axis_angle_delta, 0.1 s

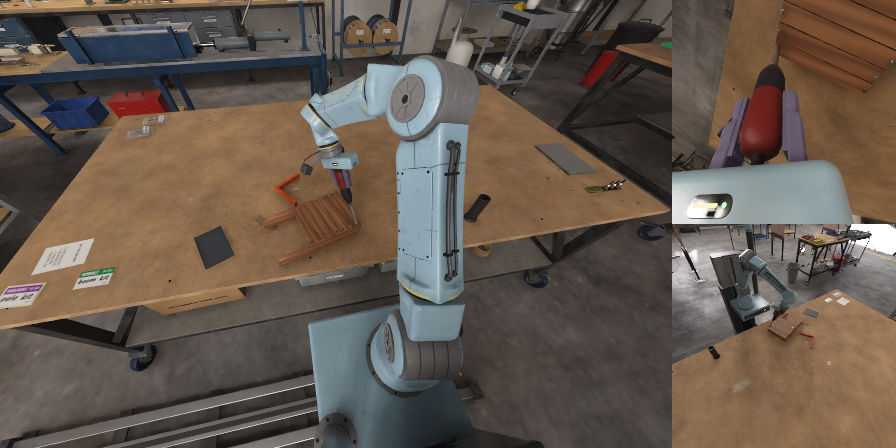R 520 61 209, -32 -19 -93, 66 65 -37, 30. Base. Camera 14 170 676, 60 -12 -79, -20 -98 0

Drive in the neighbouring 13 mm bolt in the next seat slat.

position: 0.3 0.2 0.6; rotation: -0.58 0.82 -0.02 1.4; gripper: 0.0
base: 0.0 0.0 0.0
